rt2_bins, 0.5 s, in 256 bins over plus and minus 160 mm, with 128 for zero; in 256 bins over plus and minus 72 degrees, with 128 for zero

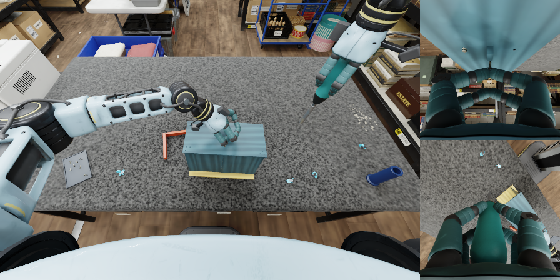R 456 -291 1158, 0 -1 -100, -71 71 0, 8, tips 21 -11 129, 19 13 129, -19 7 128, -19 -8 128. L 437 -89 976, -4 -72 -70, 100 -5 0, 0, tips 19 6 109, 19 -6 109, -19 -6 109, -19 6 109. Base. Head 0 58. Camera 123 -1 1437, 53 0 -85, 0 -100 0

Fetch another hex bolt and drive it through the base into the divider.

0 128 128 128 128 128 128 255 128 128 128 128 128 128 128 128 128 128 128 128 128 131 127 130 128 128 255 128 128 128 128 128 128 128 128 128 128 128 128 128 128 128 128 128
